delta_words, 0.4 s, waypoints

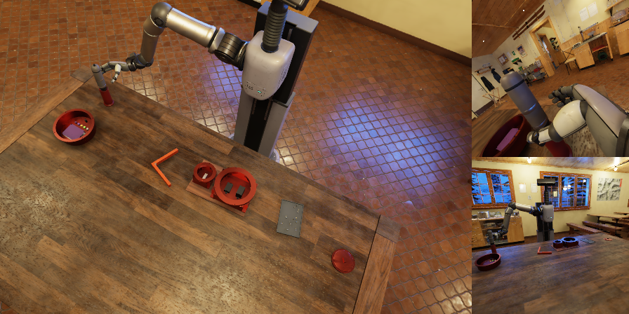R -489 1024 1008, -46 22 -86, -88 0 47, 70, tips 13 -2 104, 18 81 105, 4 81 105, -10 81 102. Base. Camera 1168, 9 85 52, 100 -10 0

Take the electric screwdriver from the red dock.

R left 32 up 1 near 64 tipaway 0 open 1t500500500m500501500r500500500 B500500500
